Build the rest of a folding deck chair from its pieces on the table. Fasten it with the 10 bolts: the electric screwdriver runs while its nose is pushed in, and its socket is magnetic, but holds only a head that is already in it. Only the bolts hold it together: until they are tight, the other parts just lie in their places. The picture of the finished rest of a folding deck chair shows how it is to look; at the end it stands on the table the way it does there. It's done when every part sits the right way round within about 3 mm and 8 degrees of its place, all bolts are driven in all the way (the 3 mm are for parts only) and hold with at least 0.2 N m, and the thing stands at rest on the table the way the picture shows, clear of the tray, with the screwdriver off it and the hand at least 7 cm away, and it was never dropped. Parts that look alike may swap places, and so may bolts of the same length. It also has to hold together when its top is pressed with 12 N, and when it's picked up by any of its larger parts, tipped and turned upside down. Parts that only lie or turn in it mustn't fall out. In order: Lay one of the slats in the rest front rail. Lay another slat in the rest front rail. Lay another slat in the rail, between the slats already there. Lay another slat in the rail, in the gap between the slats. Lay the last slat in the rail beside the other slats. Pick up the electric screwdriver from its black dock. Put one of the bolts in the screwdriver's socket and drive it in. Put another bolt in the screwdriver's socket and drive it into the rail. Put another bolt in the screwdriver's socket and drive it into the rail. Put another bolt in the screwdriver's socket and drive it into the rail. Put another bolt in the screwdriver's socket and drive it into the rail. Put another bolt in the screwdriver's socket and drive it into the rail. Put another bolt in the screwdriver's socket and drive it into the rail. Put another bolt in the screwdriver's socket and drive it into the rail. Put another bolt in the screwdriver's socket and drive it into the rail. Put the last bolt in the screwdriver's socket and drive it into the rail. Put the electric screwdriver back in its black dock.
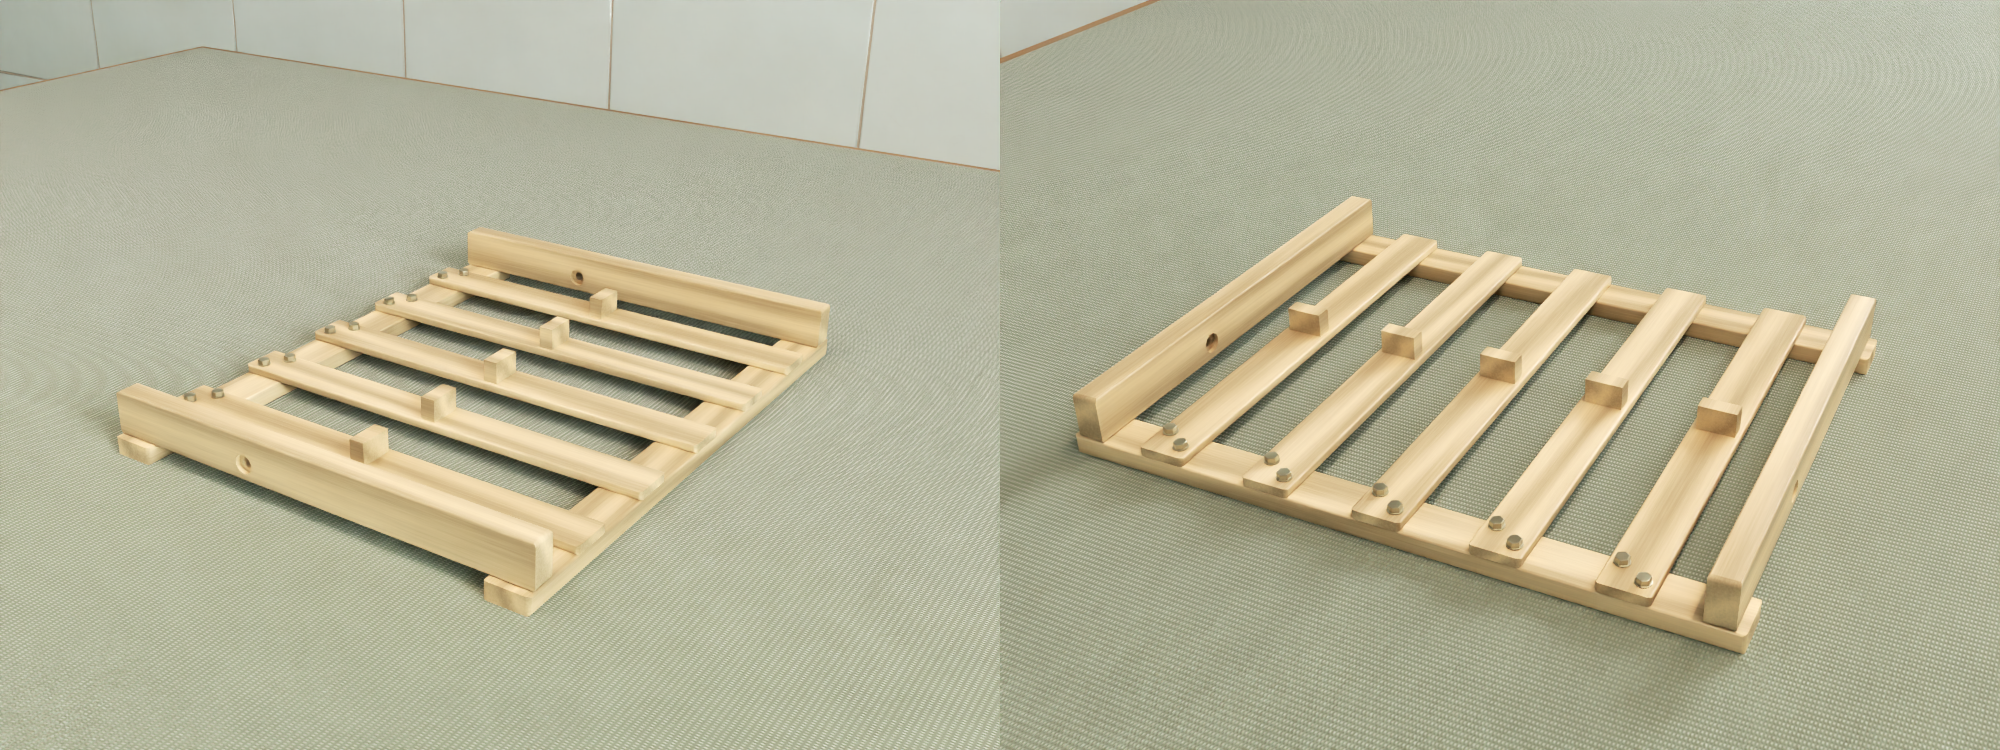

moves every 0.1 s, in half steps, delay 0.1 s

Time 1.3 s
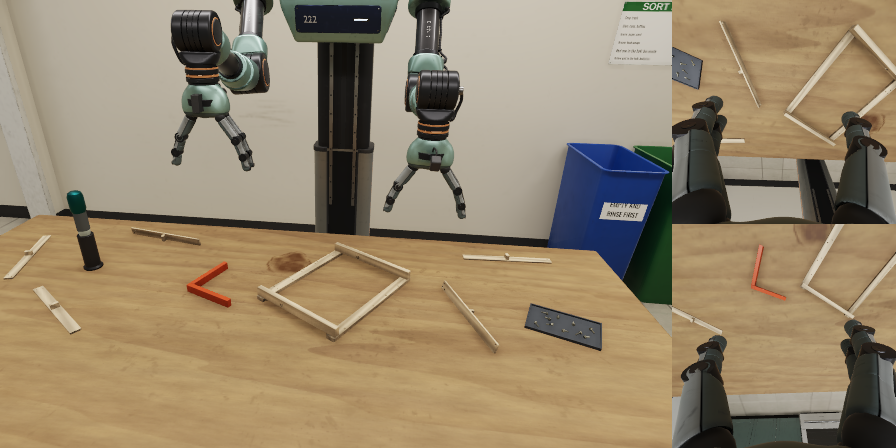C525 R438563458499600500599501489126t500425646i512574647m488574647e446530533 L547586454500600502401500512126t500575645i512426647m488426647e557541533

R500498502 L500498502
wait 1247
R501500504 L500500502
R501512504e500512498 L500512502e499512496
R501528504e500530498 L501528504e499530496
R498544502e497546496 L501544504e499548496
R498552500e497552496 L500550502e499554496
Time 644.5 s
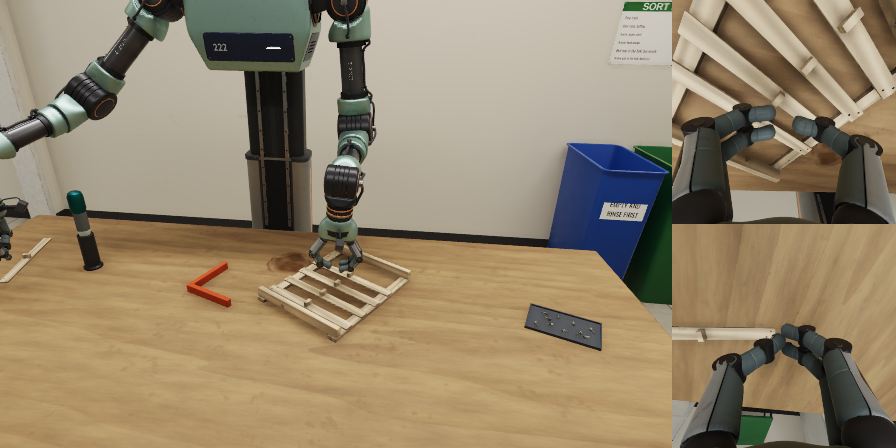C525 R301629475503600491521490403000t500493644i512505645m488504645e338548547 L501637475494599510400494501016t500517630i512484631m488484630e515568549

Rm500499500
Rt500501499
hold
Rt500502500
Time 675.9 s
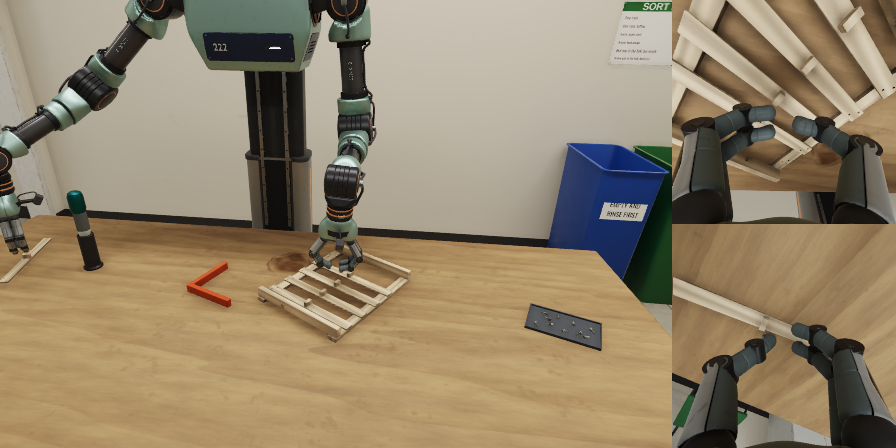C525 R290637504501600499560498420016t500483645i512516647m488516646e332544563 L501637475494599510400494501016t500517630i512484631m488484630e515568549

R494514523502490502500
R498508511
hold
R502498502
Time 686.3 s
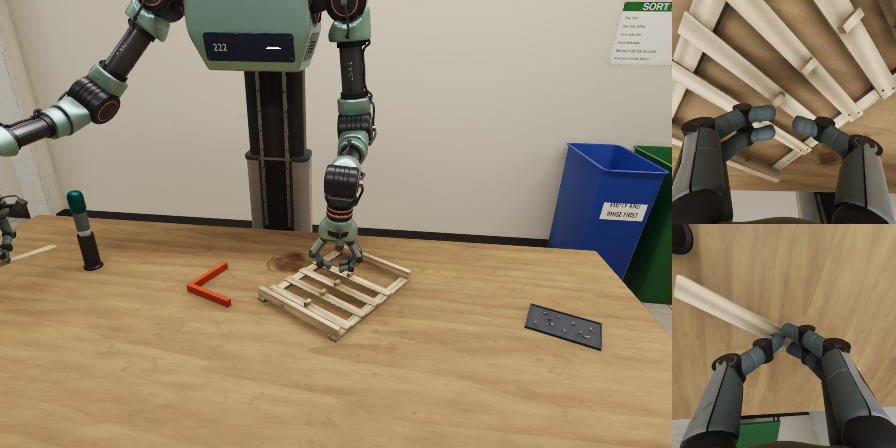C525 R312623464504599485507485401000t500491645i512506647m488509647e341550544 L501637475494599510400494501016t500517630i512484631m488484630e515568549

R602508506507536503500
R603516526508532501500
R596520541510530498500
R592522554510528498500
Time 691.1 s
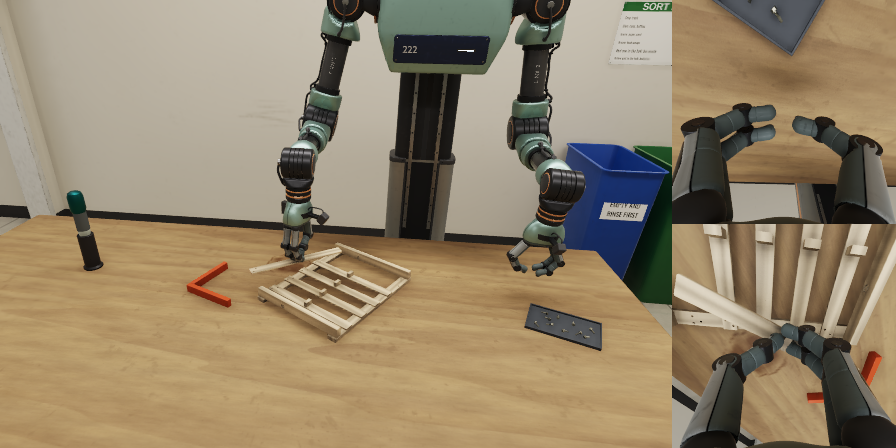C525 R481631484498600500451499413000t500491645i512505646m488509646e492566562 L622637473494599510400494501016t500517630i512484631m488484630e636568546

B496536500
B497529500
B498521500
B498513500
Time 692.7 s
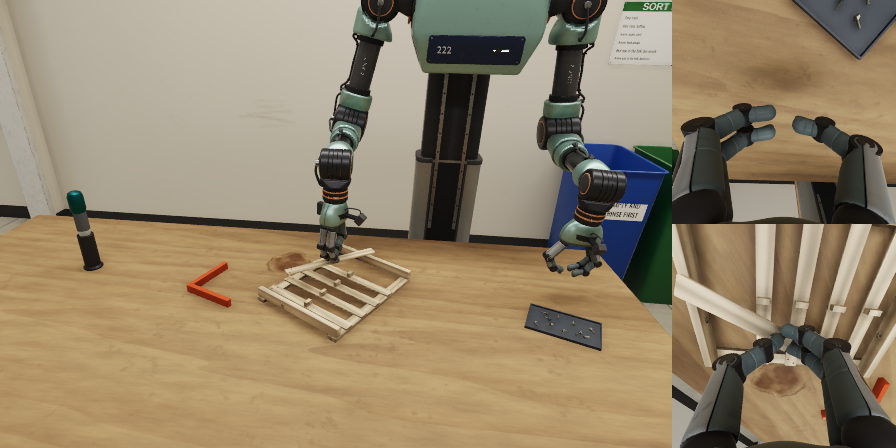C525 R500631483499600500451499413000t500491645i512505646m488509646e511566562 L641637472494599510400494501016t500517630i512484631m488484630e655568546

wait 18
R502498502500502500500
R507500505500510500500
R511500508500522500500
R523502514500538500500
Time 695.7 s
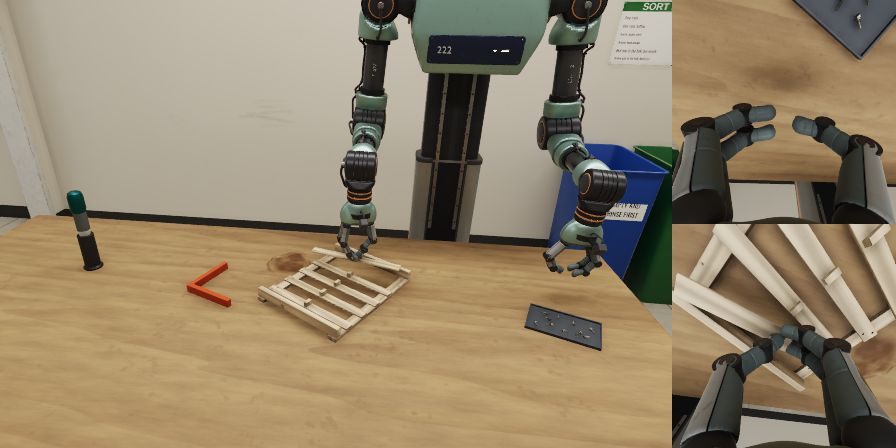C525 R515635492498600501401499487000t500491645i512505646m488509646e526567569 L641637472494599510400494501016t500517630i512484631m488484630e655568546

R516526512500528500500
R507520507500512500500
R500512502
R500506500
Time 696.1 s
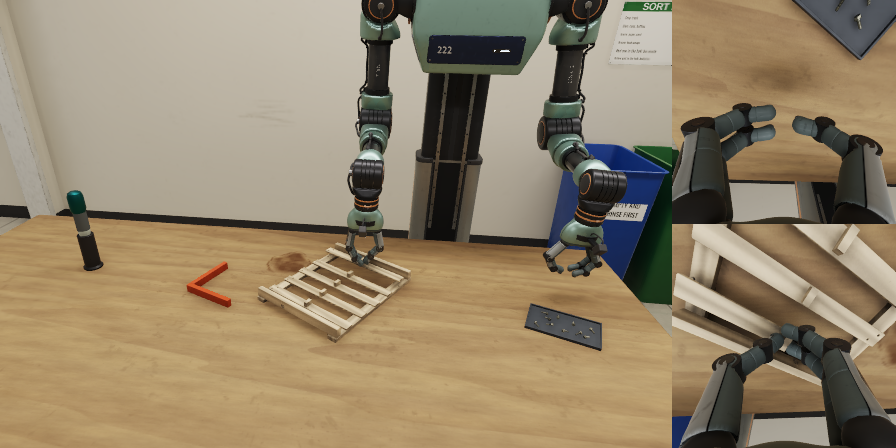C525 R519640494499600502400499510000t500491645i512505646m488509646e530567570 L641637472494599510400494501016t500517630i512484631m488484630e655568546

hold
R500498502
hold
hold
hold
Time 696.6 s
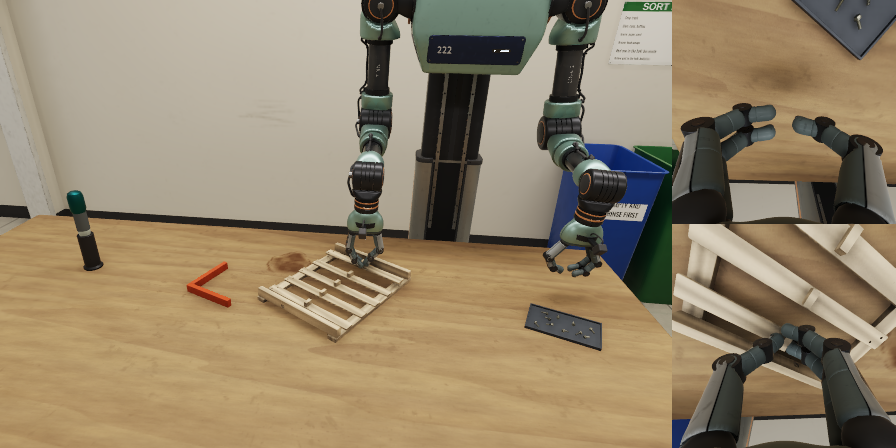C525 R519641494499600502400499510000t500491645i512505646m488509646e530567570 L641637472494599510400494501016t500517630i512484631m488484630e655568546

hold
hold
hold
hold
hold
hold
hold
hold
hold
hold
hold
hold
hold
hold
hold
hold
Rt500505498
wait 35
R500498502498500502500t500504498m500495498
R502500500497498505500t500503498i500501500
R502502500497496505500t500503499m500496498
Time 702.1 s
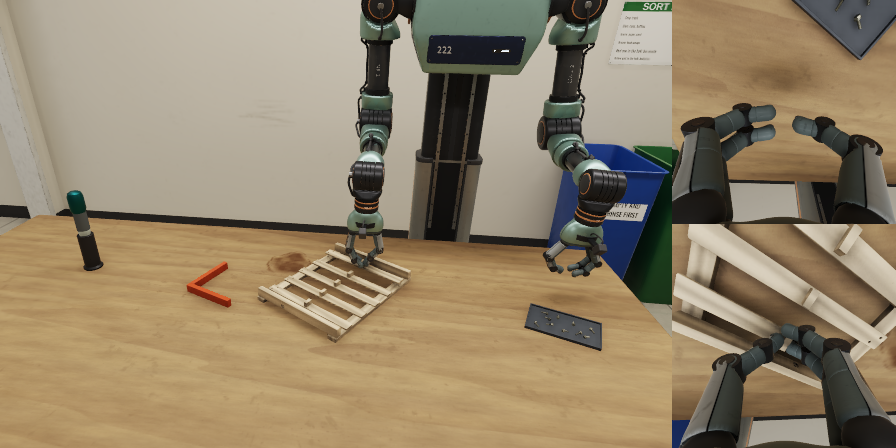C525 R519641494498600502400498510000t500491645i512505646m488509646e531567570 L641637472494599510400494501016t500517630i512484631m488484630e655568546

R502502502t500502499
R500502502m500496499
R500502502
Rm500497499
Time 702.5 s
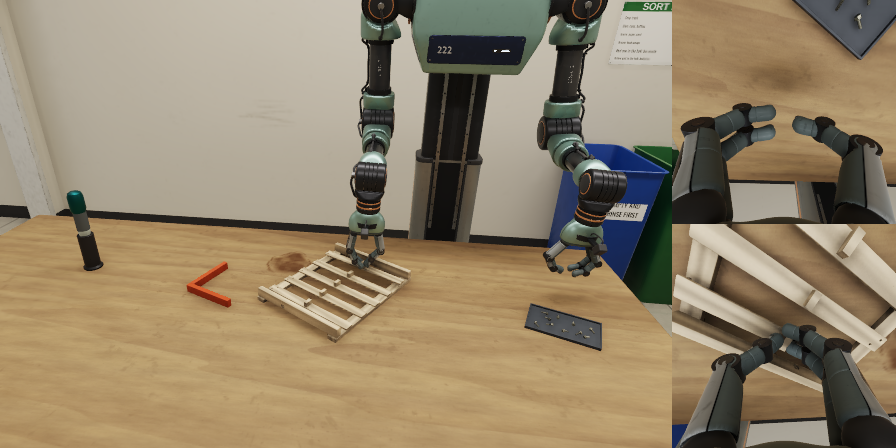C525 R520642494496600500400496508000t500491645i512506646m488509646e532567570 L641637472494599510400494501016t500517630i512484631m488484630e655568546

R500500502
hold
Rt500502500
hold
hold
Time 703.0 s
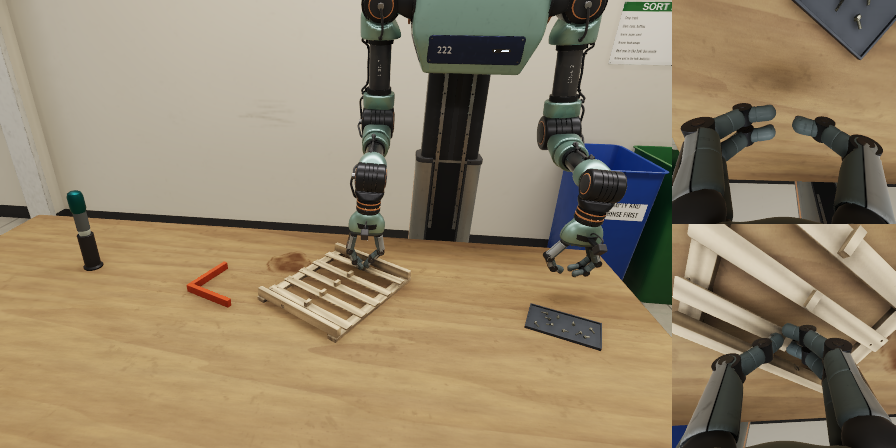C525 R520642494496600500400496508000t500491645i512506646m488509647e532567570 L641637472494599510400494501016t500517630i512484631m488484630e655568546

hold
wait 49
R498498502500502500500
R498498502500506498500
R498500502499506496500
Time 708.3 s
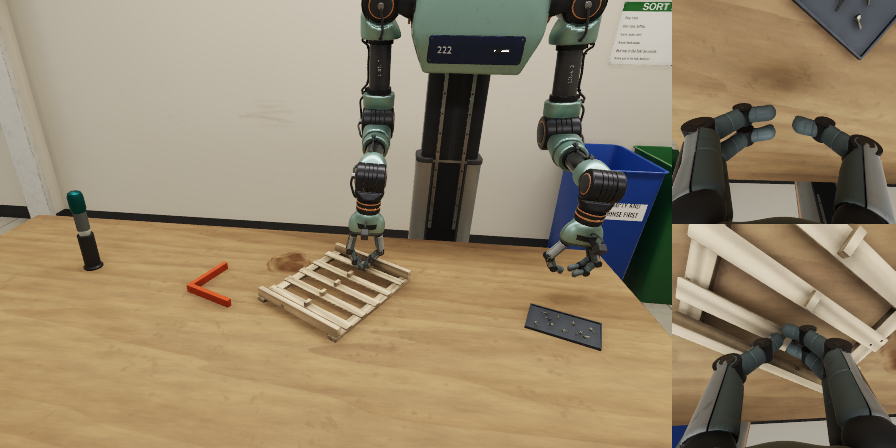C525 R520642494496600500400496508000t500491645i512506646m488509647e532567570 L641637472494599510400494501016t500517630i512484631m488484630e655568546

hold
R500502502
R500502502
hold
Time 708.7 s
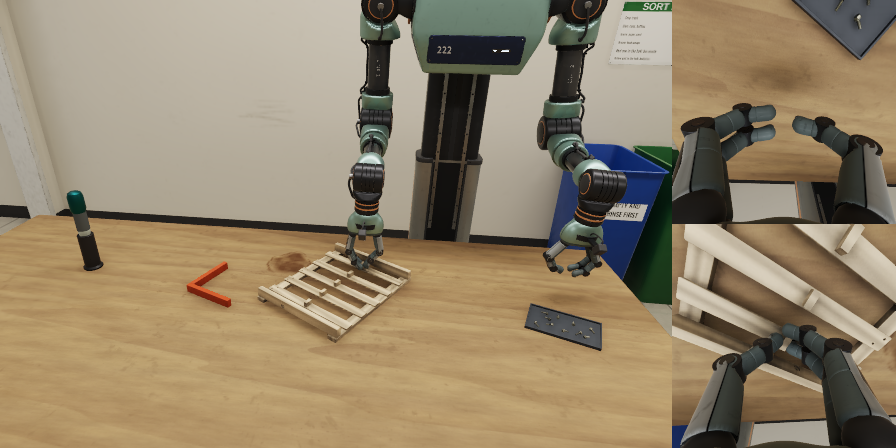C525 R519643494498600500401498511000t500491645i512506646m488509647e531567570 L641637472494599510400494501016t500517630i512484631m488484630e655568546

R498500502
hold
R500500500
Rt500502499
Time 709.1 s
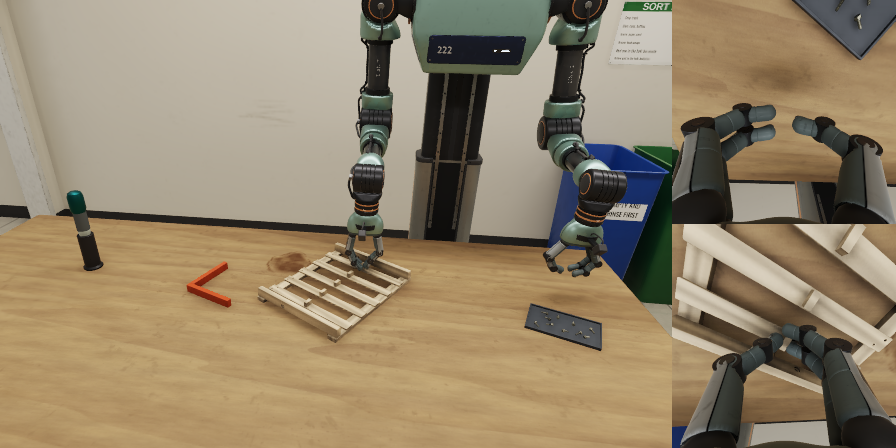C525 R519643494498600500401498511000t500491645i512506646m488509647e531567570 L641637472494599510400494501016t500517630i512484631m488484630e655568546

R502500502t500501499i500499500
hold
R501500504
hold
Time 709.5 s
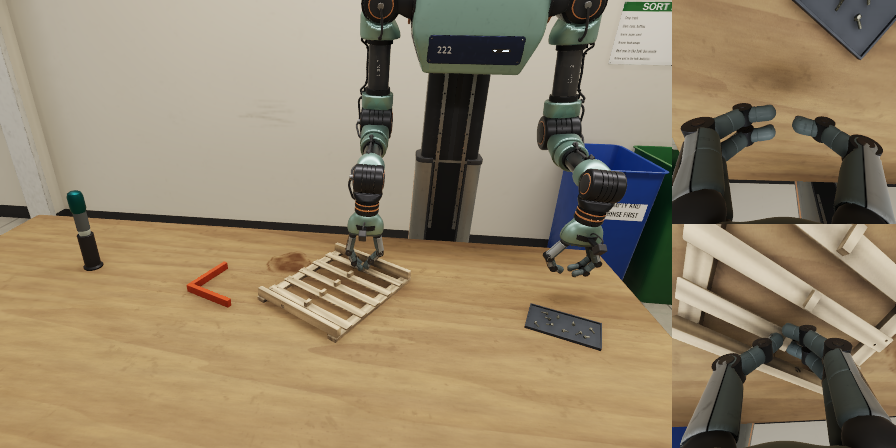C525 R520643494498600500401498511000t500491645i512506646m488509647e531567570 L641637472494599510400494501016t500517630i512484631m488484630e655568546

R498500502
hold
R500500502
hold
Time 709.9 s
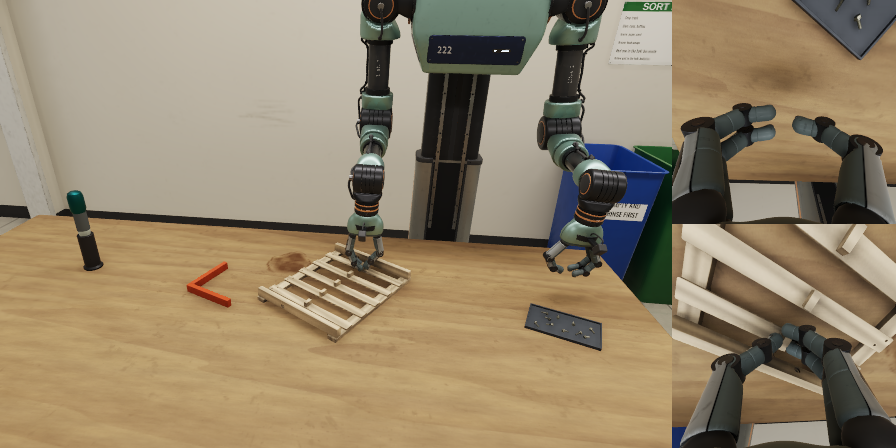C525 R519643494498600500401498511000t500490645i512506646m488509646e531567570 L641637472494599510400494501016t500517630i512484631m488484630e655568546

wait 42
Rm500498500
Rt500501500m500499500
Rt500499500i500501500m500501500
Rt500498500i500502500m500502500
Rt500497500i500504500m500503500
Rt500495500i500505500m500504500
Rm500504500
Ri500502500m500504500
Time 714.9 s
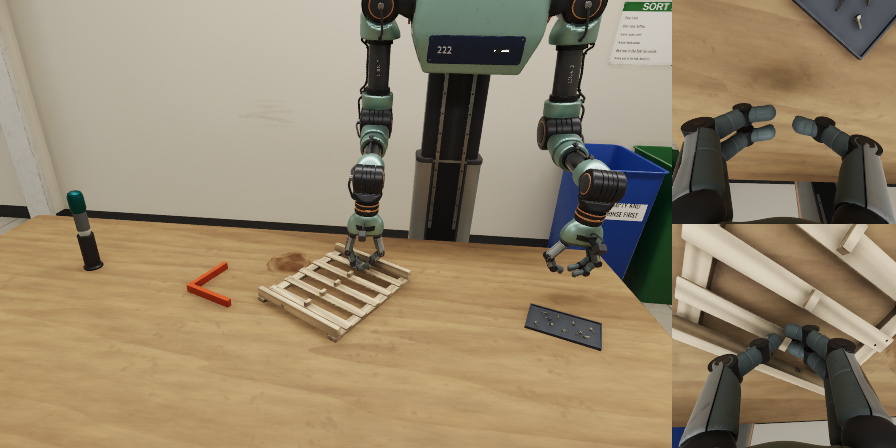C525 R519643494498600500401498511007t500487645i512510646m488512646e531567570 L641637472494599510400494501016t500517630i512484631m488484630e655568546

Rt500497500i500501500m500503500
Rt500495501i500505500m500503500
R500498500t500494501
R500492502t500494501
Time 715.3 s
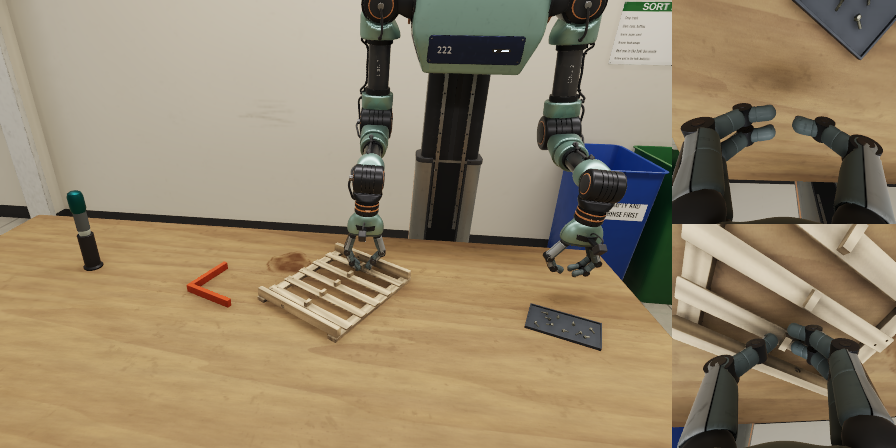C525 R519643494498600500401498511013t500484645i512513646m488515646e531567570 L641637472494599510400494501016t500517630i512484631m488484630e655568546

R500482502
R500470502t500501500
R500458500t500503500
R500460502
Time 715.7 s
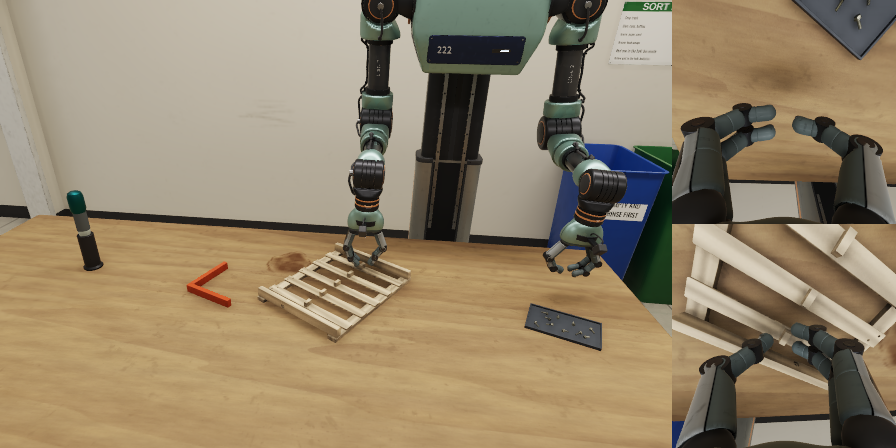C525 R519640494498600500401498511020t500479645i512516646m488516646e531567571 L641637472494599510400494501016t500517630i512484631m488484630e655568546

R500466502t500502500
R500478502
hold
hold
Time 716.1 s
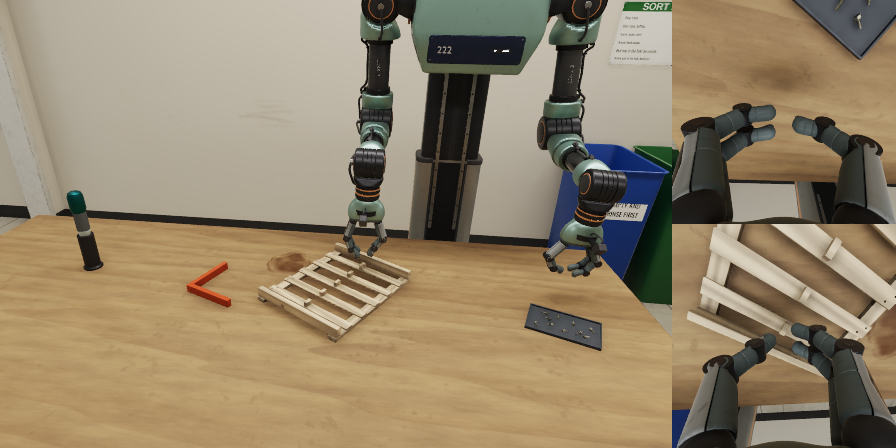C525 R520633494498600500401498511016t500483645i512516646m488516646e531567572 L641637472494599510400494501016t500517630i512484631m488484630e655568546

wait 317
B500499500
B500493500
B500482500
B500469500
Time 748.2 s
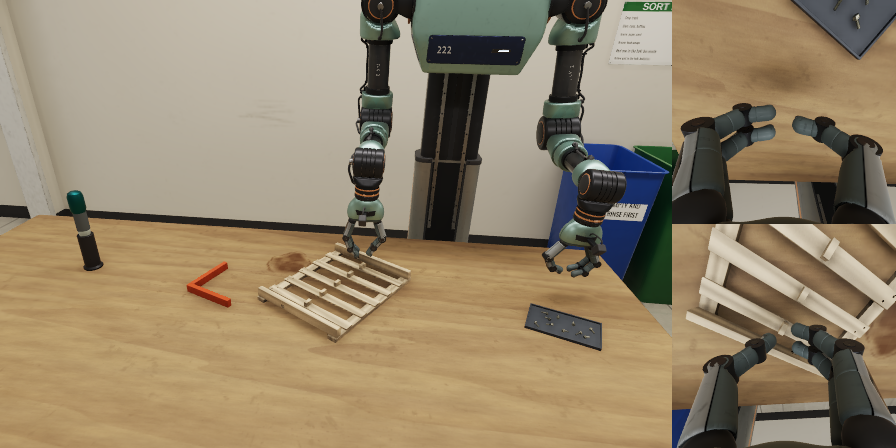C525 R519633494498600500401498511016t500483645i512516646m488516646e530567572 L641637472494599510400494501016t500517630i512484631m488484630e654568546

B501458500
B501449500
B501442500
B500436500
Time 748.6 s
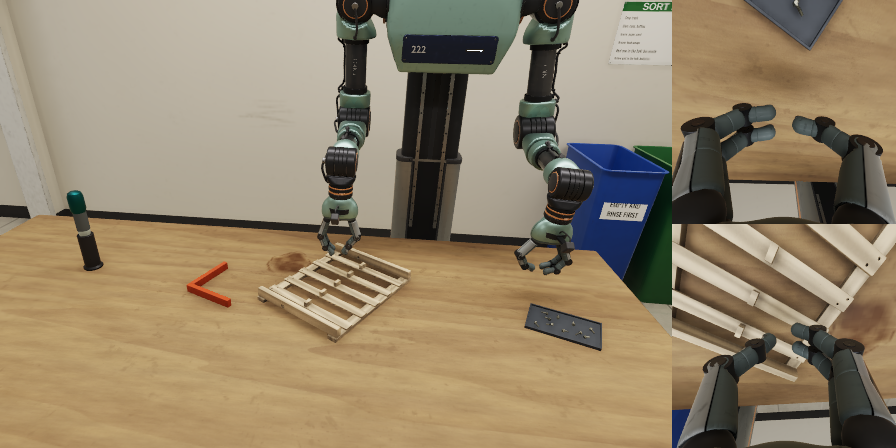C525 R503633496498600500401498511016t500483645i512516646m488516646e514567574 L625637474494599510400494501016t500517630i512484631m488484630e638568548

B500431500
B500430500
B501431500
B501433500
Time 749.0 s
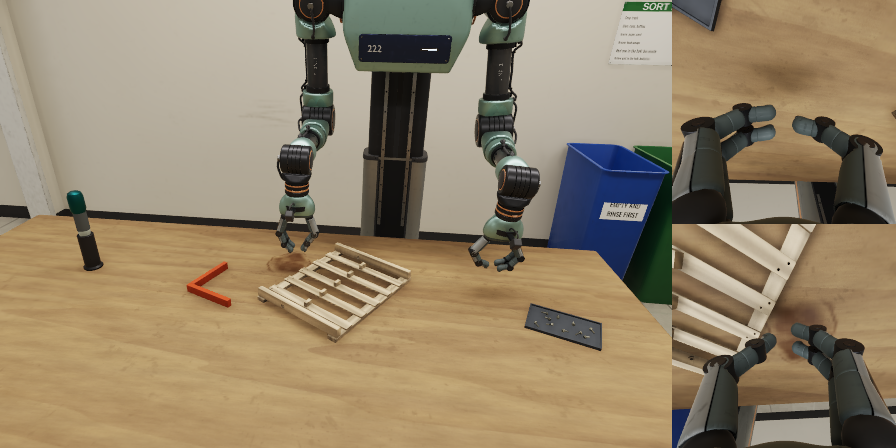C525 R473633500498600500401498511016t500483645i512516646m488516646e488567577 L595637478494599510400494501016t500517630i512484631m488484630e611568551

B501437499
B500444499
B500453500
B500464500
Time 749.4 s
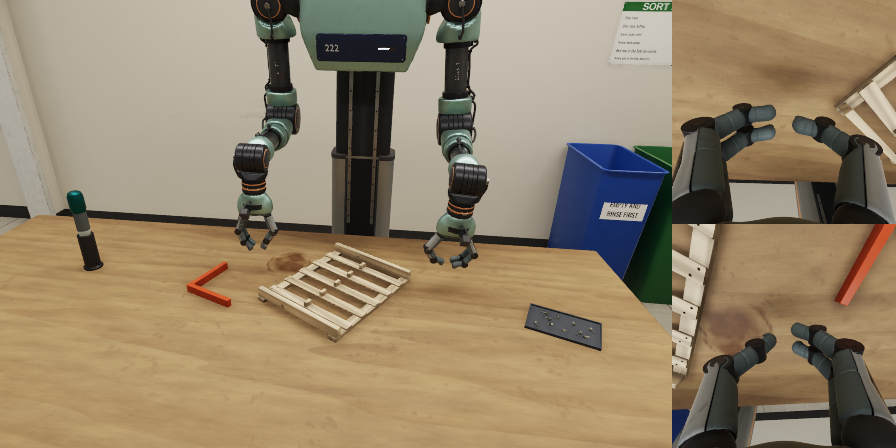C525 R447634503499600500401499511016t500483645i512516646m488516646e462567581 L569637481494599510400494501016t500517630i512484631m488484630e585568554

B500473500
B500485500
hold
hold
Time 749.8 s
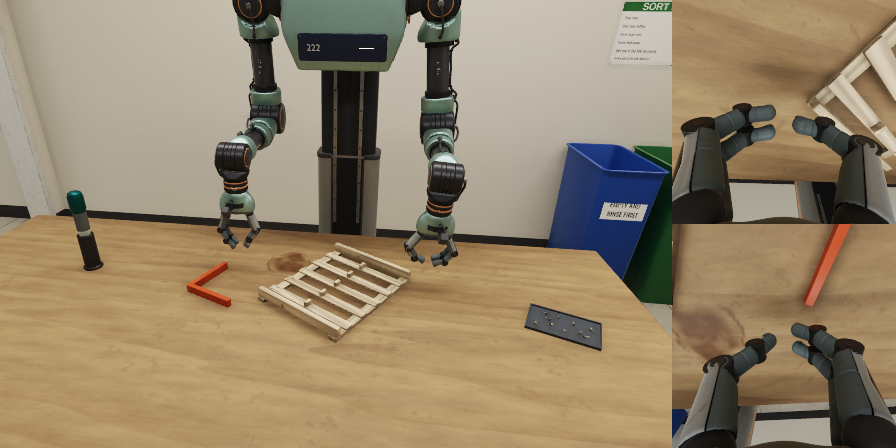C525 R438634504499600500401499511016t500483645i512516646m488516646e450567582 L559637483494599510400494501016t500517630i512484631m488484630e574568556

hold
hold
hold
hold
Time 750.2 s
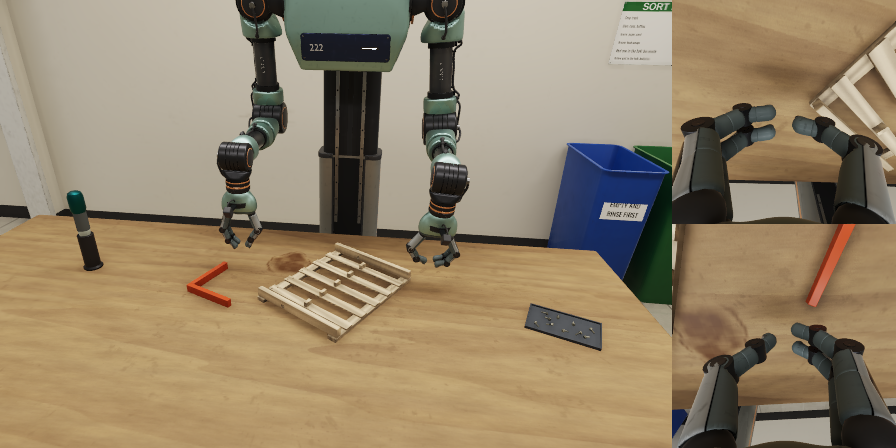C525 R439633504498600500401498511016t500483645i512516646m488516646e450567582 L561637482494599510400494501016t500517630i512484631m488484630e574568556

hold
hold
hold
hold
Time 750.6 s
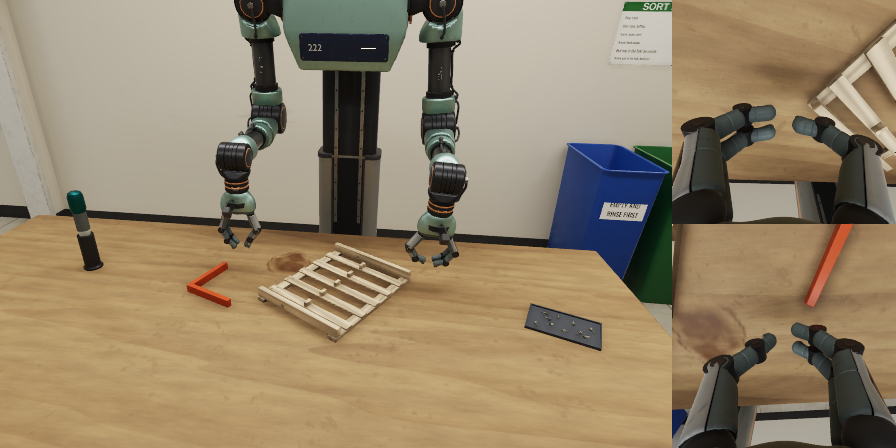C525 R438633504498600500401498511016t500483645i512516646m488516646e450567582 L560637483494599510400494501016t500517630i512484631m488484630e574568556

hold
hold
hold
hold
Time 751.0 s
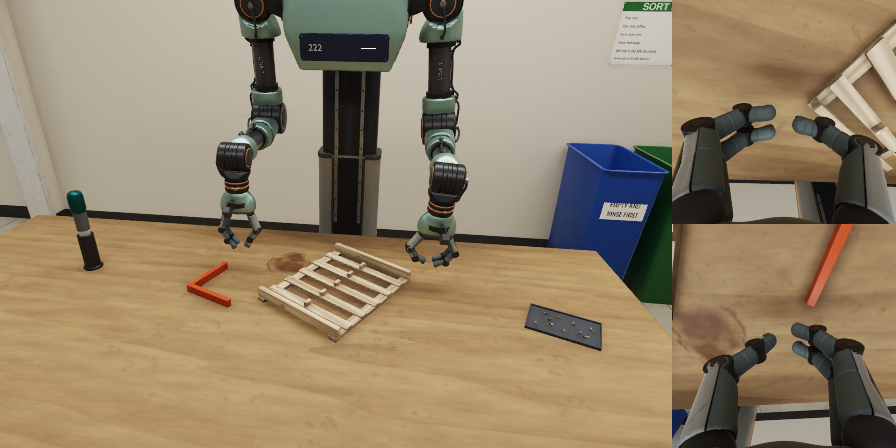C525 R438633504498600500401498511016t500483645i512516646m488516646e450567582 L560637483494599510400494501016t500517630i512484631m488484630e574568556

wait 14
Rt500497500i500503500m500503500
R490494502500494500500t500489500i500512500m500511500
R480488501500484500500t500481500i500520500m500519500
R459478499500470500500t500484500
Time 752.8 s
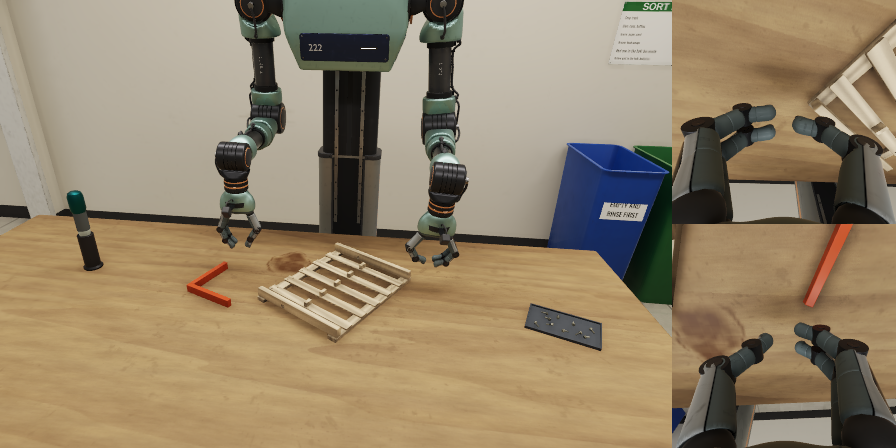C525 R437633504498600500400498508029t500476645i512522646m488522647e449567582 L560637483494599510400494501016t500517630i512484631m488484630e574568556

R441468498500456500500
R420458497500442500500i500504500
R411452499502432498500
R405452500502428498500
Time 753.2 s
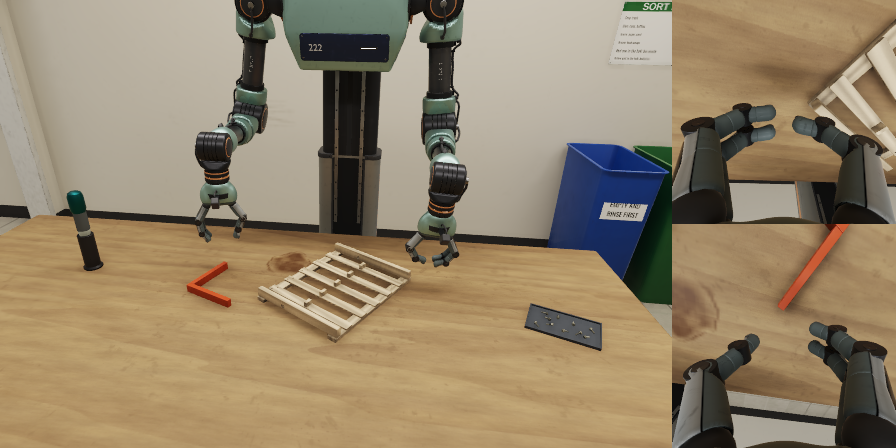C525 R424626503498600500403498475055t500463645i512536646m488536647e435566582 L560637483494599510400494501016t500517630i512484631m488484630e574568556

R400450498500426500500
R405450500500428500500
R403446500502426500500
R405448500502428498500
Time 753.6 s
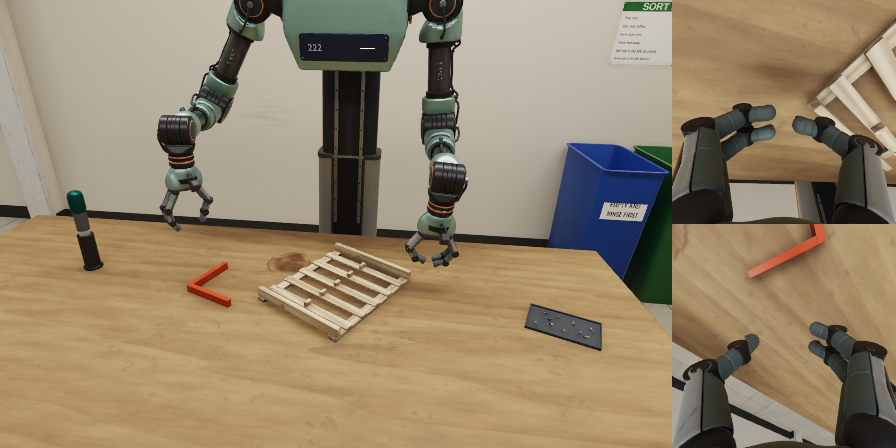C525 R404616503499600500429499430055t500463645i512536647m488536647e409557582 L560637483494599510400494501016t500517630i512484631m488484630e574568556

R402448498500426498500
R405450500500426500500
R406448497500426500500
R404446498500426500500
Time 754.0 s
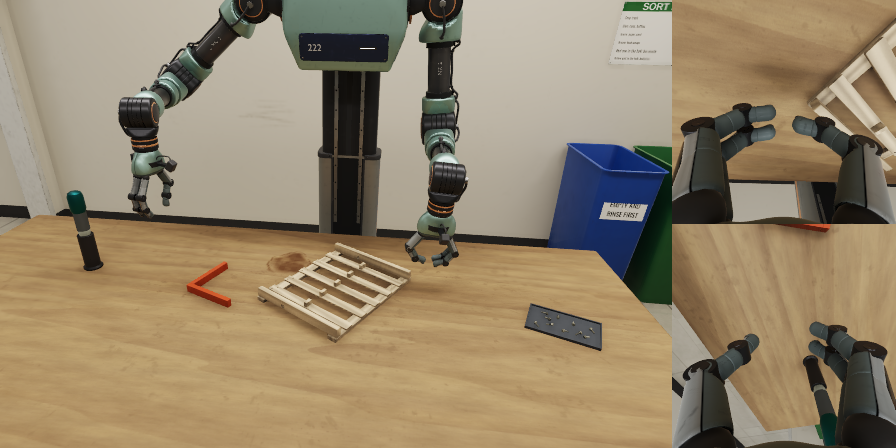C525 R384606502499600500474500403055t500463645i512536647m488536647e388540581 L560637483494599510400494501016t500517630i512484631m488484630e574568556

R402446496500426500500
R404450498500426500500
R402448498500424500500
R404456498500426500500
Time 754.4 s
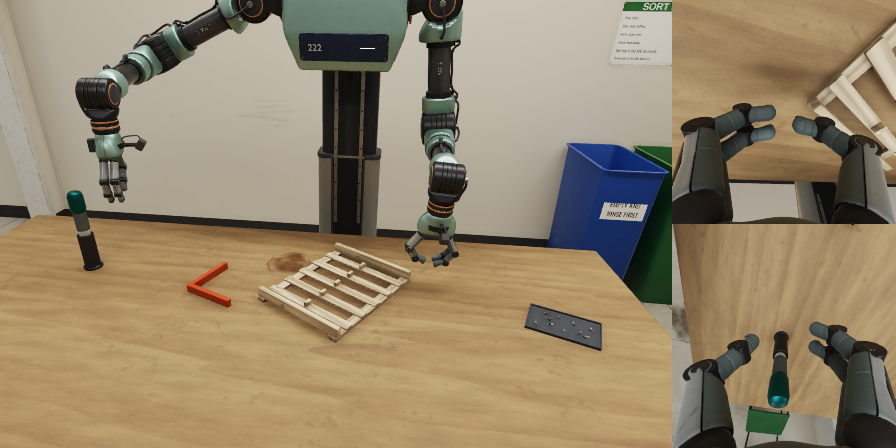C525 R364596501500600500526500403055t500463645i512536647m488536647e376522578 L560637483494599510400494501016t500517630i512484631m488484630e574568556

R404464498500424500500
R413482498500430500500
R423496499500440502500
R445506499500454502500
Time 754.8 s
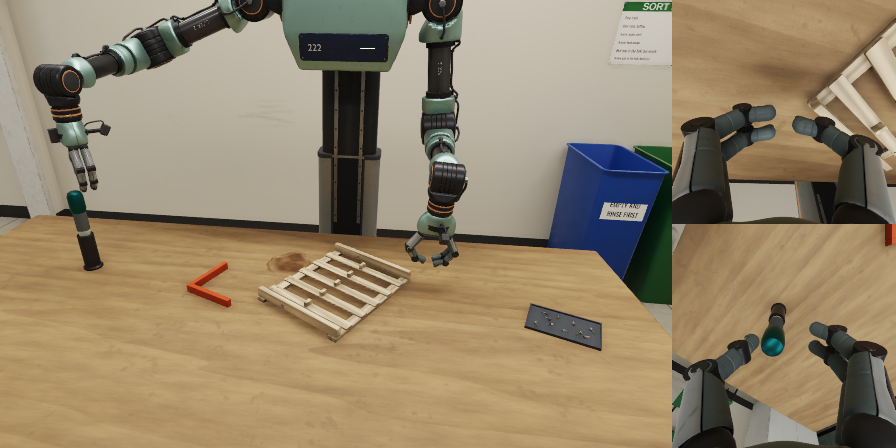C525 R346590500500600500566500425055t500463645i512536647m488536647e374518574 L560637483494599510400494501016t500517630i512484631m488484630e574568556

R465508500500468502500
R484506501500482502500
hold
hold
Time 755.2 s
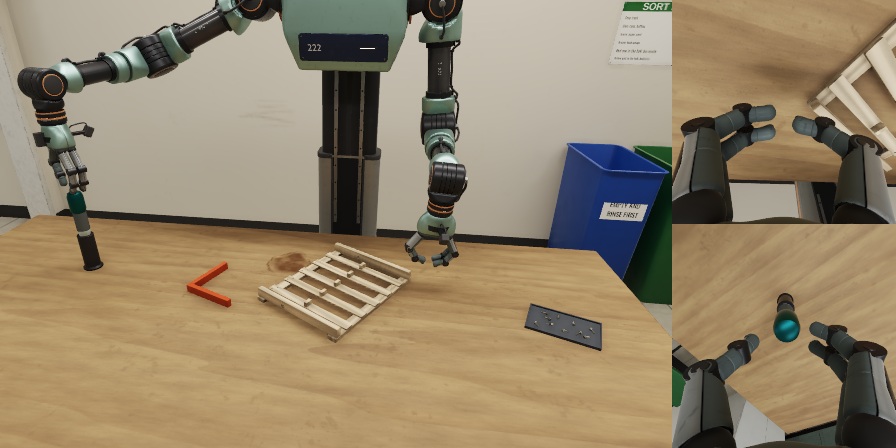C525 R337592500500600501582500443055t500463645i512536647m488536647e376523569 L560637483494599510400494501016t500517630i512484631m488484630e574568556

hold
hold
hold
R502498502
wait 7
R502500502
R502506502
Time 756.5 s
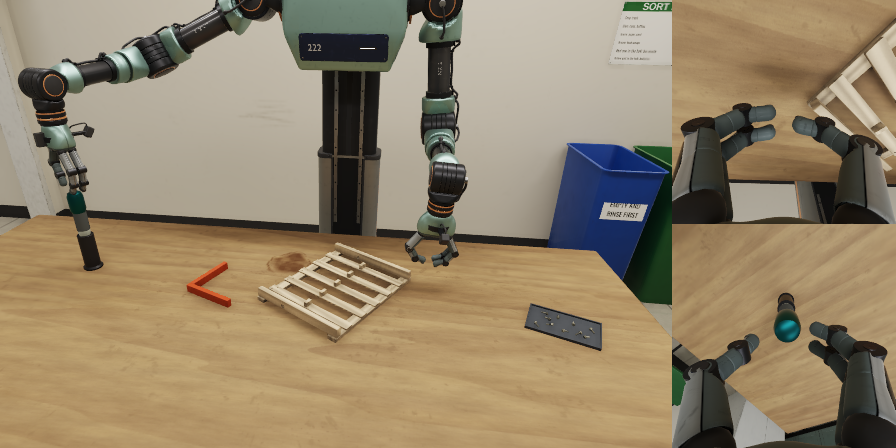C525 R337592500499600501582501443055t500463645i512536647m488536647e376523569 L560637483494599510400494501016t500517630i512484631m488484630e574568556

R504520501
R506538501
R506554501498500500500
R504566501
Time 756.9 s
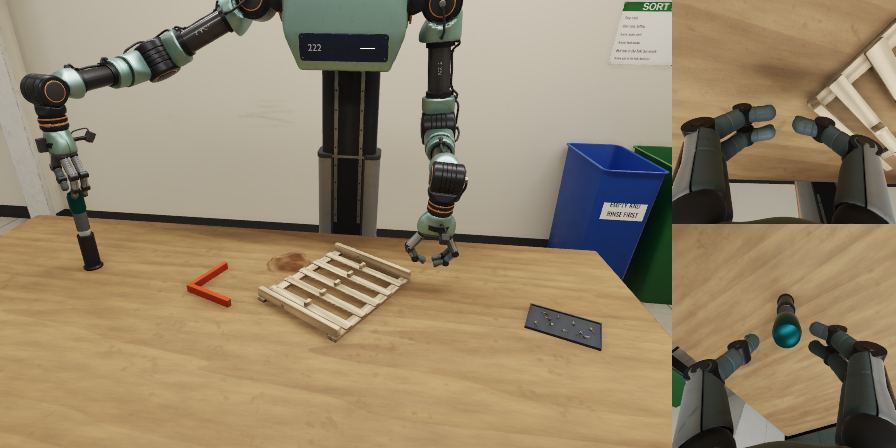C525 R337595500500600501582501443055t500463645i512536647m488536647e378527567 L560637483494599510400494501016t500517630i512484631m488484630e574568556

R502568500
R502564500500500500500
R502552500t500505500i500495500m500495500
R504540501
